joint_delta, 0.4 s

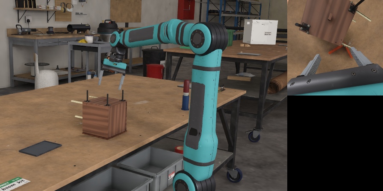R joints 18 -7 106 13 77 32, 587 -124 210, 13 19 -97, 79 57 22, 90. Base. Camera -501 1337 555, 51 -83 -21, -85 -53 3

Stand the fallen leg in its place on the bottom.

R592555479612483074500 B500500500
